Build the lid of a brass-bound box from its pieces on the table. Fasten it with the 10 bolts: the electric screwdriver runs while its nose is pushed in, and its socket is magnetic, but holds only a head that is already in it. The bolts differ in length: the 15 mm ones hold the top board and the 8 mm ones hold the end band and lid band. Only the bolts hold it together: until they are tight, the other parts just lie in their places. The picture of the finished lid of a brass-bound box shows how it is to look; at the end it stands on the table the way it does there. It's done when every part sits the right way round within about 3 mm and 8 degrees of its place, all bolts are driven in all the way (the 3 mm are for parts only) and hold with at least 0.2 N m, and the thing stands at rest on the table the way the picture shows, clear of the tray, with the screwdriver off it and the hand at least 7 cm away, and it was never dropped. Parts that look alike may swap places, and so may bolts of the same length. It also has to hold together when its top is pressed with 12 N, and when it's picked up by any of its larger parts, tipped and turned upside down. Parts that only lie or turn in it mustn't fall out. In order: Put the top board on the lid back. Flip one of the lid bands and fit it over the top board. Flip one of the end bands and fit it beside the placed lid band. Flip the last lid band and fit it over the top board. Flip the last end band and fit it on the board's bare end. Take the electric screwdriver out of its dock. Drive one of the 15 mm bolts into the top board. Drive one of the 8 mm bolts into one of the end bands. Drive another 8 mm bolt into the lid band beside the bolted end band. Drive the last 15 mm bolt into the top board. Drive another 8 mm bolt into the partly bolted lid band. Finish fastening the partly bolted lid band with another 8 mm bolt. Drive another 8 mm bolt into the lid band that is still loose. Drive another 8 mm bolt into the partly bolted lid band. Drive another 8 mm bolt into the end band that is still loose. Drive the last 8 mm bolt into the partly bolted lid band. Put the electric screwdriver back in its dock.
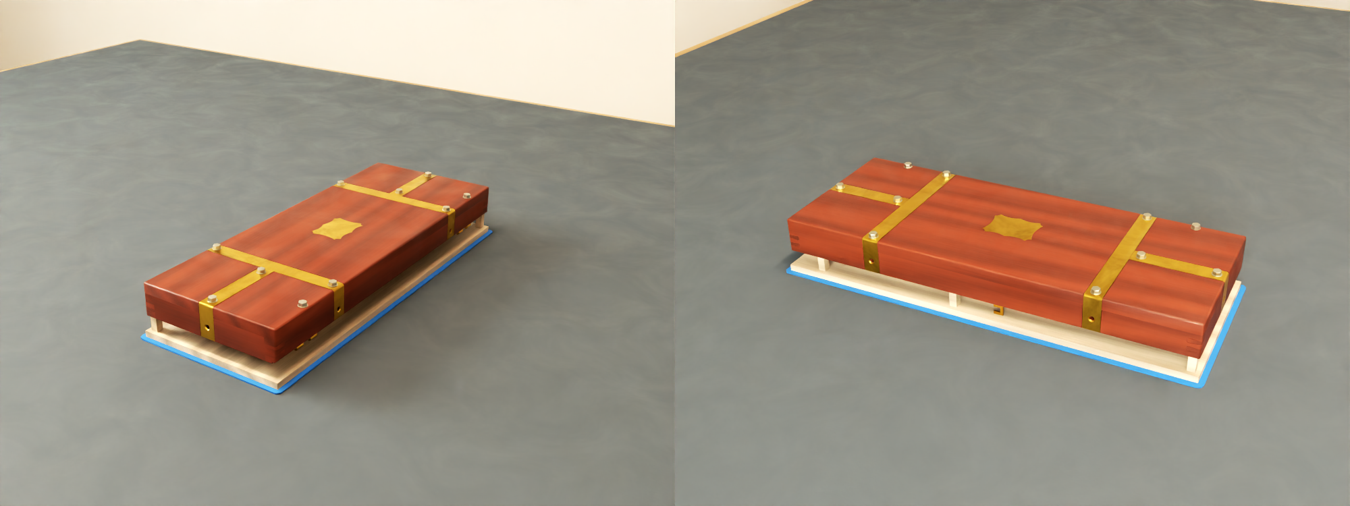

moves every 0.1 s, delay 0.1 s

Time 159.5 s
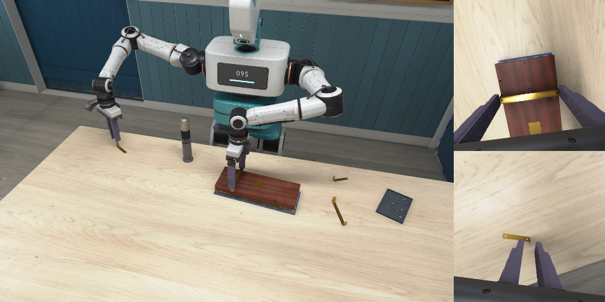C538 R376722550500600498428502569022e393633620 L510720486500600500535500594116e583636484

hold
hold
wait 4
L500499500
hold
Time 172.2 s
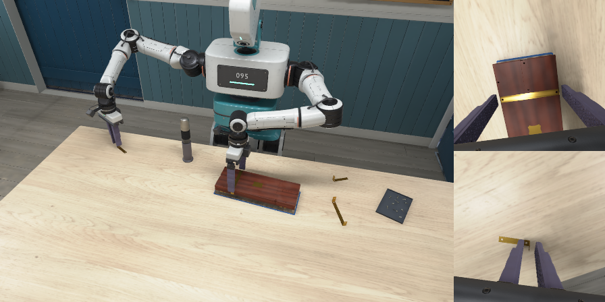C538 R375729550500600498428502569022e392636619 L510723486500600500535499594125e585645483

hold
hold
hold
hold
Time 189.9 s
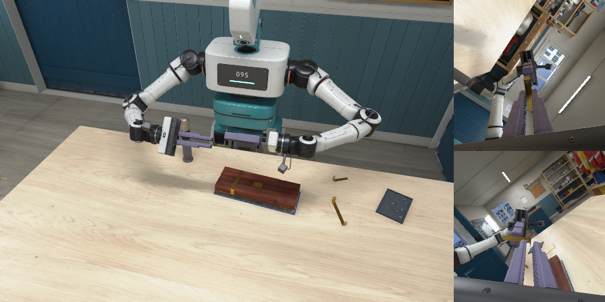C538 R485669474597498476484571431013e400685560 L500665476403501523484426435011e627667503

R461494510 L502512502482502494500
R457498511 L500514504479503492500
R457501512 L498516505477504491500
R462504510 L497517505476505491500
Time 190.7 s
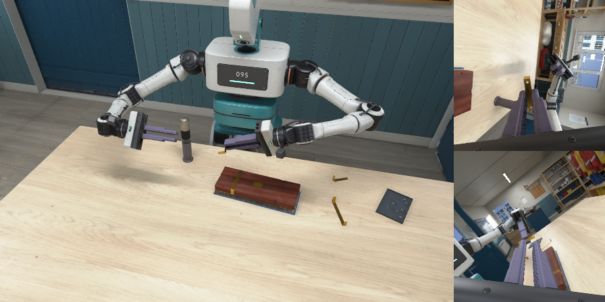C538 R455669482597498476484571431013e394680572 L500677479410537523461408492011e626659499

L499517504477511491500
L499517505478512490500
L498516505479512490500
L498515504480513490500
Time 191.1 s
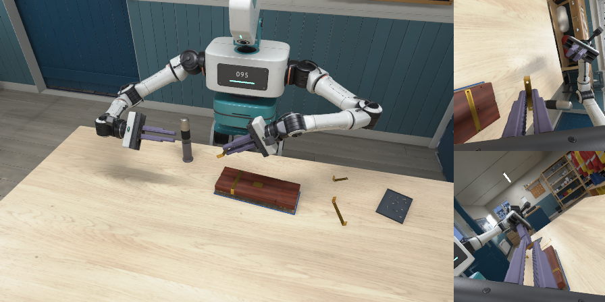C538 R454669482597498476484571431013e394680572 L500684481420556521450419530011e622655496

L499515504481515490500
L500516504481516490500
L500515504482516490500
L500515505483517490500
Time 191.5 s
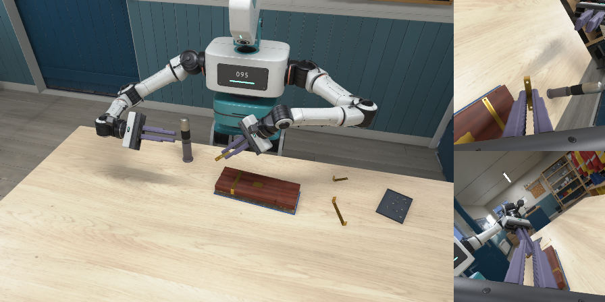C538 R454669482597498476484571431013e394680572 L499691483434573518450440563011e615650491

L499515505484518489500
L500515504485519489500
L500515504486519489500
L500515504487520488500e473487492
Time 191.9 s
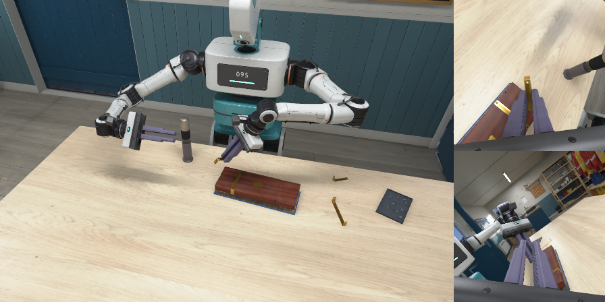C538 R454669482597498476484571431013e394680572 L499697485452586514464466587011e605646487

L500514504488521488500
L501514504489521488500
L501515504490521488500
L500513504491521488500
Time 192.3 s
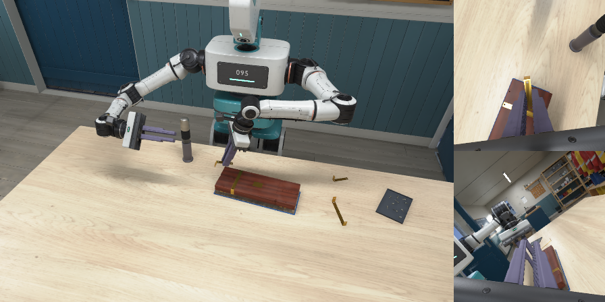C538 R454669482597498476484571431013e394679572 L499704487472596509489488599011e593642484

L501513504493521487500
L501514503494520488500
L501516503495518490500
L501517503497513492500
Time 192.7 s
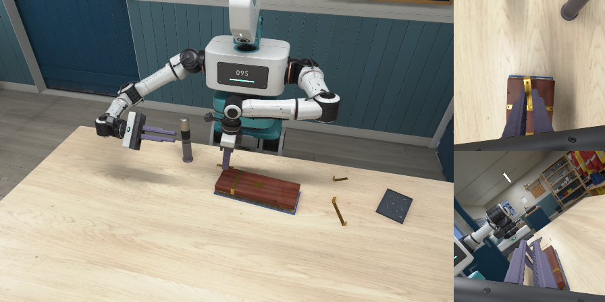C538 R454669482597498476484571431013e394679572 L499710489492600504520498598011e579640483

L501518501498509495500
L501517500499505497500
L502515500499502499500
L501510500
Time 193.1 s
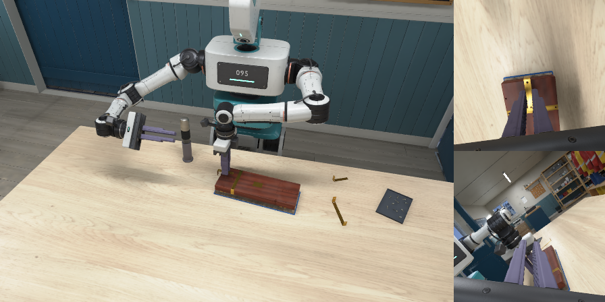C538 R454669482597498476484571431013e394679572 L499717489502600501534499594011e573642483

L501506500
L500503500
hold
hold
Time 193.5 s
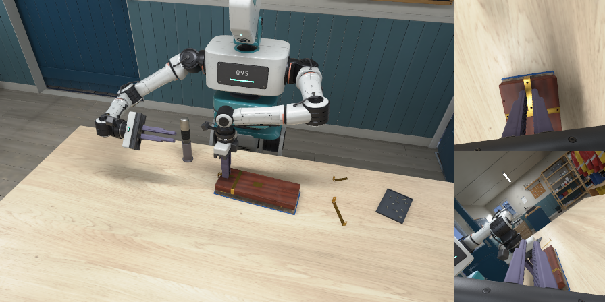C538 R454669482597498476484571431013e394679572 L500721489502600500535499594011e573644483

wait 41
L501501500
L502502499
L503503499501500501500
L503503499
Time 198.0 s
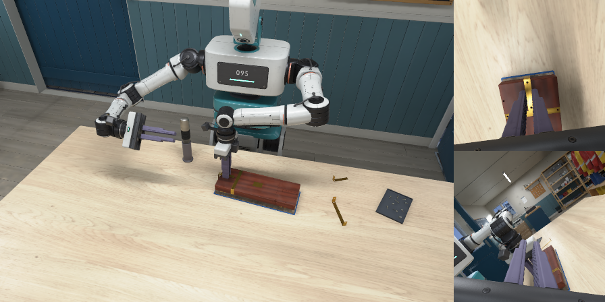C538 R454669482597498476484571431013e394679572 L500721489502600500535499594011e573644483

L502503499
L501503499500500501500
L501502500
L501501500500500500508
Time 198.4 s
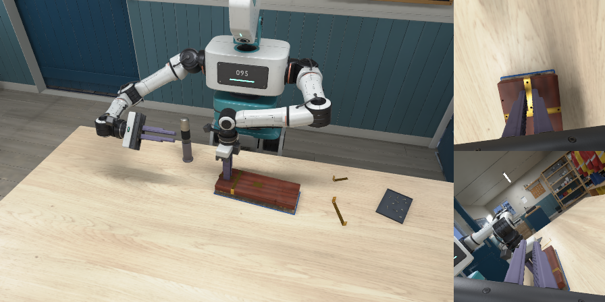C538 R454669482597498476484571431013e394679572 L501722489500600501535499594011e575645483

hold
L500500500500500500514
L500500500500500500508
hold
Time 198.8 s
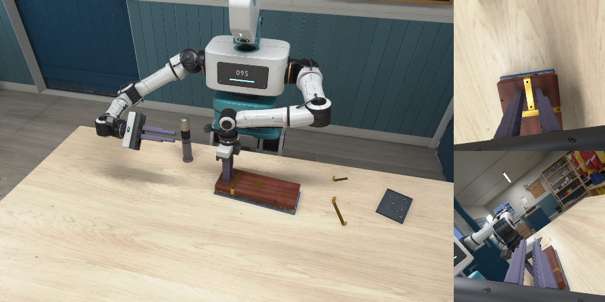C538 R454669482597498476484571431013e394679572 L501723489500600501535499594025e576645483

hold
hold
hold
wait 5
Le502514500
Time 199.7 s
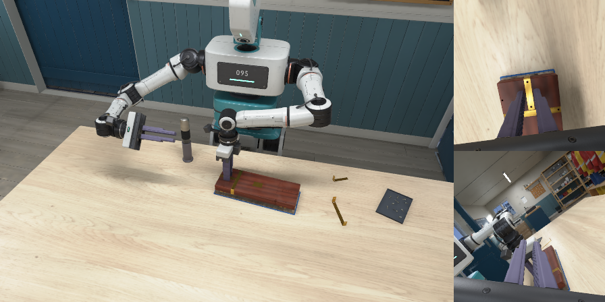C538 R454669482597498476484571431013e394679572 L501723489500600501535499594019e576645483

Re500500500
Le501505500
R500500500
hold
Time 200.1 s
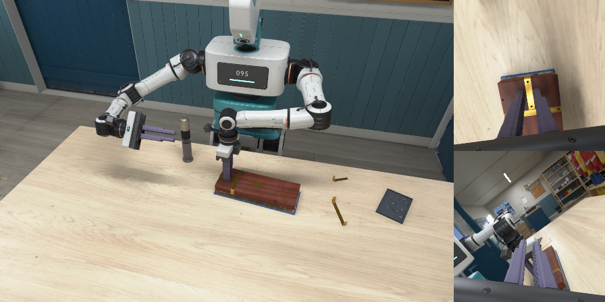C538 R454669482597498476484571431013e394679572 L501723489500600501535499594019e576648483

hold
hold
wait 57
L500497500
L500493500
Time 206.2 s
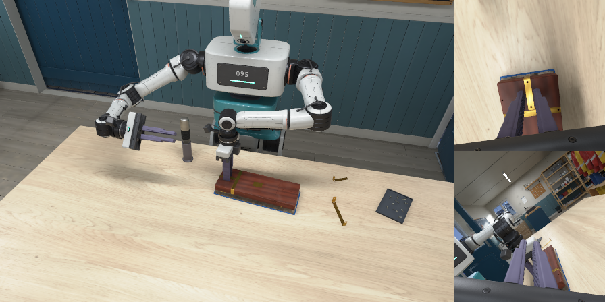C538 R454669482597498476484571431013e394680572 L501723489500600501535499594019e576648483

L501488500
L503483499
L510477497
L519474496
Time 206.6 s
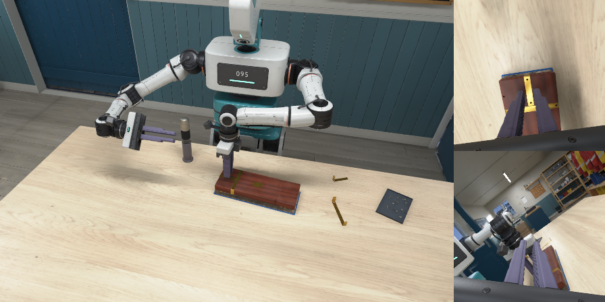C538 R454669482597498476484571431013e394680572 L502718489500600501535499594019e577646483

L530473493
L539475490
L547481488
L552487487
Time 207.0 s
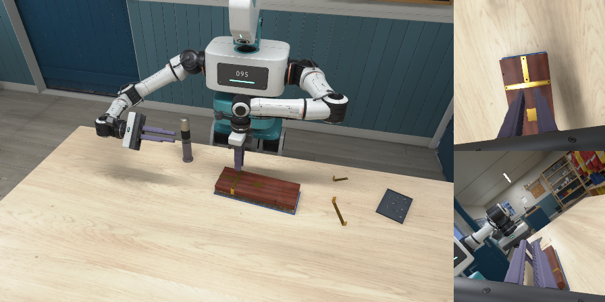C538 R454669482597498476484571431013e394680572 L514706486500600501535499594019e590641484

L553494487
L551499488e546500517
L544503490
L535505492
